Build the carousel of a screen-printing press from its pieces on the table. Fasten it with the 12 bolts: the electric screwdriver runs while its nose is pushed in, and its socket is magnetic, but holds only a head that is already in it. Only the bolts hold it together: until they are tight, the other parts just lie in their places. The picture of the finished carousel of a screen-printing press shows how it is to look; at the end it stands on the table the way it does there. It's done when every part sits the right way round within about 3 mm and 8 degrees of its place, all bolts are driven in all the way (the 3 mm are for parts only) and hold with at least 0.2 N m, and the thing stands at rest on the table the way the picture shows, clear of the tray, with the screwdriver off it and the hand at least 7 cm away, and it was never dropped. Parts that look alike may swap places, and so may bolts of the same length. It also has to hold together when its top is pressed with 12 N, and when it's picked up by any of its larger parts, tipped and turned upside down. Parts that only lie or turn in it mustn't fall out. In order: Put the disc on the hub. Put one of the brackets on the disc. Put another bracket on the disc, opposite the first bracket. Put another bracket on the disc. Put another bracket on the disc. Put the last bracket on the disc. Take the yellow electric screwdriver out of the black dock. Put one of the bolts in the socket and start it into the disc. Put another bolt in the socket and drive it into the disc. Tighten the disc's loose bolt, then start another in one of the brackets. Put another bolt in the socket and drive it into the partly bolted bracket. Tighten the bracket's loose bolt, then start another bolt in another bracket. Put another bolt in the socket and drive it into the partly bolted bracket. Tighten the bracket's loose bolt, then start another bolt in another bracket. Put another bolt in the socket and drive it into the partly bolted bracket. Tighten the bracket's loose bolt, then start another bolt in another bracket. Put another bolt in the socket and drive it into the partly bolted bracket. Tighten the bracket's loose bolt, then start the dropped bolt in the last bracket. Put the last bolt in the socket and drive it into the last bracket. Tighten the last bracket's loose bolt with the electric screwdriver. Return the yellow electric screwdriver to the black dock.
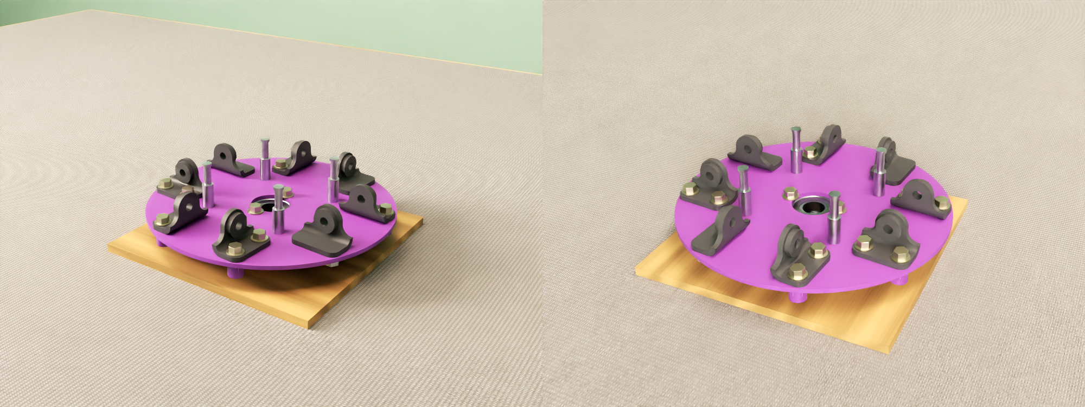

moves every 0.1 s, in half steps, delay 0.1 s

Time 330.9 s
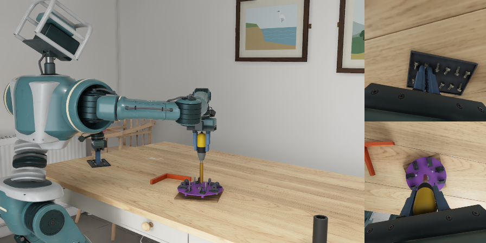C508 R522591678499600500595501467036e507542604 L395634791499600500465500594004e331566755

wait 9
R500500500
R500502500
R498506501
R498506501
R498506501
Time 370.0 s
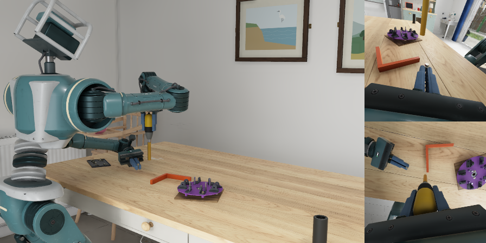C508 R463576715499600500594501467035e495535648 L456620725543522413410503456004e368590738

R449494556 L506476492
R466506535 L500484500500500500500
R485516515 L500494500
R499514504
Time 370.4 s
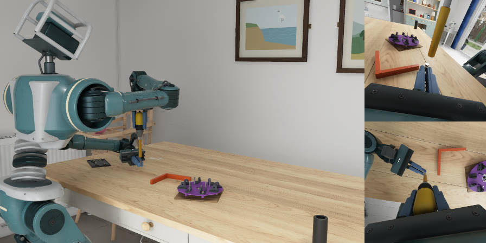C508 R456578724499600500594501467035e489535657 L457617724544520412411500455004e367590738

hold
hold
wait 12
L500498500
L500496500
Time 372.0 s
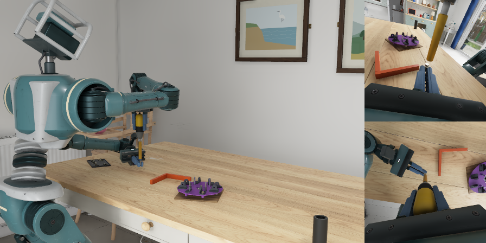C508 R456578724499600501594501467035e489536657 L457617724544520412411500455004e367590738

L500494500
L499492498
L499492498
L499494498
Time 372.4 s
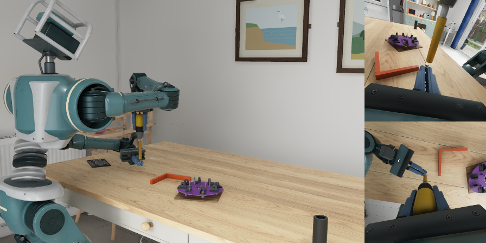C508 R456578724499600501594501467035e489536657 L457615724544520413411500455004e366590738

L499496498
L499496496
hold
hold
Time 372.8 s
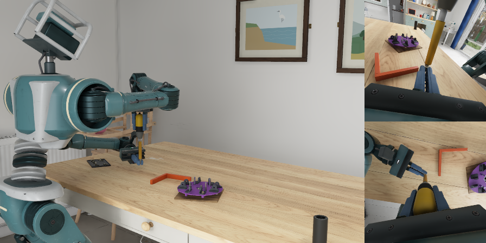C508 R456578724499600501594501467035e489536657 L457614724544520412411500455004e365590739

hold
hold
L499500498
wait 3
L500496500
L500490500
L500486500
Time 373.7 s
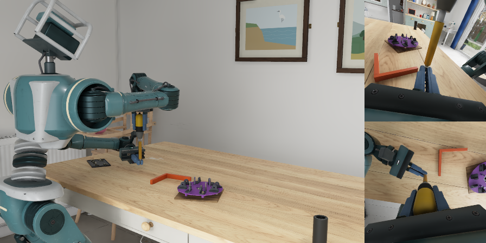C508 R456578724499600501595501467035e489536657 L457614723544520413411500455004e365590739

L500482500
L501484502
hold
R499506498
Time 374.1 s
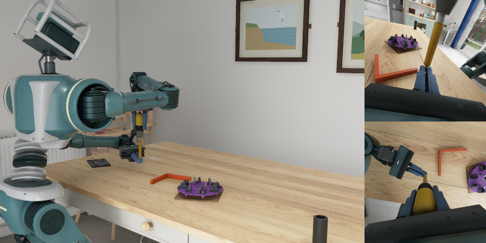C508 R456577724499600501595501467035e489535657 L457612724544521413411500455004e365590739

hold
hold
Le501512496
hold
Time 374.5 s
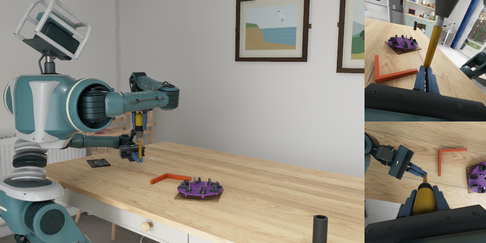C508 R456577724499600501595501467035e489535657 L457612724544521413411500455004e365590739

hold
hold
hold
hold
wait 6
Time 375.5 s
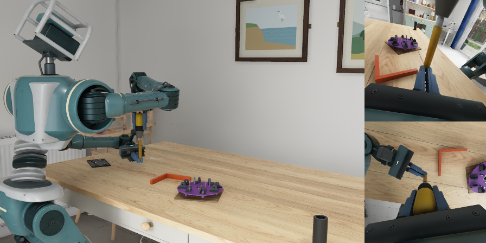C508 R456577724499600501594501467035e489536657 L457612724544521413411500455004e365591739

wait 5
L500498500500500500514
hold
hold
hold
R500492500 L495502505
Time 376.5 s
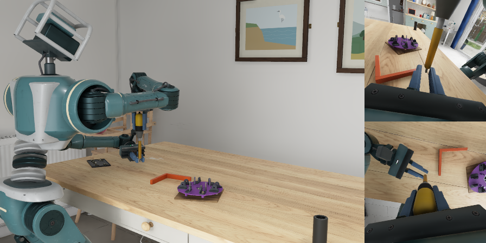C508 R456578724499600501595501467035e489536657 L457611724544520413411501455018e365591739

R500474500 L491504519
R511470488 L482506532504500499492
R532478468 L475508543511504495500
R554492447e544484442 L464512550524508489500
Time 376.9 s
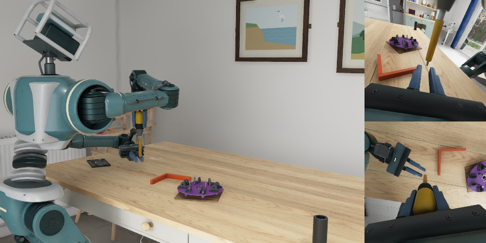C508 R459574721499600501594501467035e491534654 L453612730543523413410503456010e364589741

R566502433e551480423 L454514557539514485500e477474527
R572508425 L442518567550518479500
R577508422 L439522571554522478500
R581502427 L440518573554524478500
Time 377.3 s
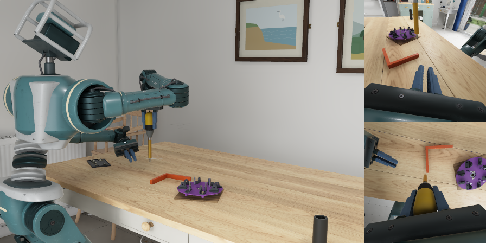C508 R471575707499600501595501467035e501533636 L444615741539542418408525470010e358584746

R578500432 L437520572553526481500
R577500436 L437520570551530483500
R577504434 L435518571551532483500
R576506430 L435516571550536486500
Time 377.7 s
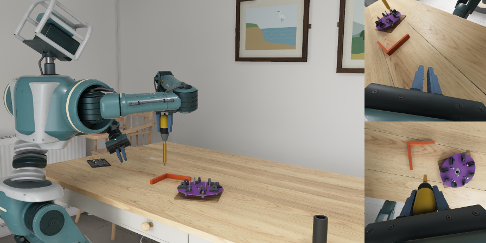C508 R491576691499600501595501467035e507535618 L429620758530569434411546507010e350578751

R571504428 L435518573549538490500
R570504426 L435518577548540493500e470468517
R568504426 L434516575546542493500
R568504426e496500426 L434514575545544496500
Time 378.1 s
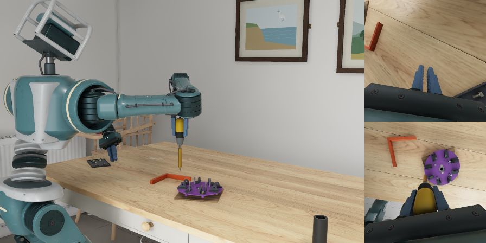C508 R506577675499600501595501467035e507537601 L414624774519587455423542548010e343572754

R571506428 L435514573544544500500
R572510433 L434514573542546502500
R568518441 L434516575541548505500
R552528458 L436510574538546508500
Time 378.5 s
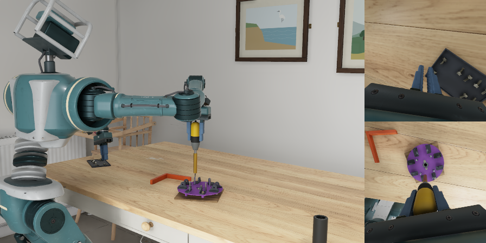C508 R521580661499600501595501467035e505537588 L400627789507598479445521581010e337567755

R525544478 L444506566534542509500
R505544495 L458504549525534507500
R496532501 L474504532516522504500
R498518501 L485502519511512501500
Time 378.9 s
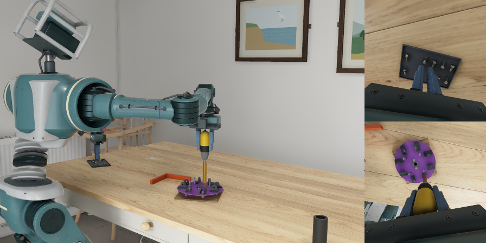C508 R524588658499600501595501467035e505540585 L391628800500600496465503594010e333565755

R498506501
hold
hold
hold
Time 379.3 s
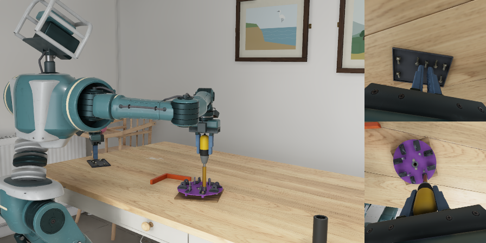C508 R524590658499600501595501467035e505540585 L390629801499600500468500595010e332565755

hold
hold
hold
hold
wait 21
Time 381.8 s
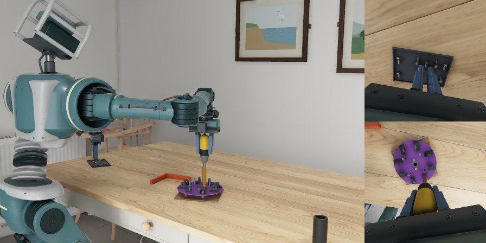C508 R524590658499600501594501467035e505540585 L390629801499600500468500595010e332565755

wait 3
R500498500 L501504502
R500500500 L501514504
R502502499 L503522503
L501522502
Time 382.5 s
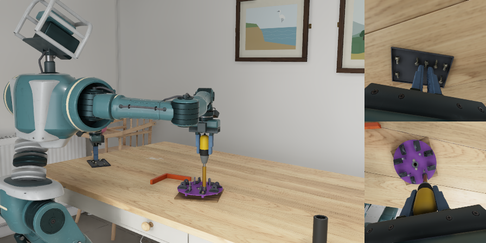C508 R524590658499600501595501467035e505540585 L390631802499600500468500595010e333566755

L500516500
R500500500 L500510500
L500508500
L498508499
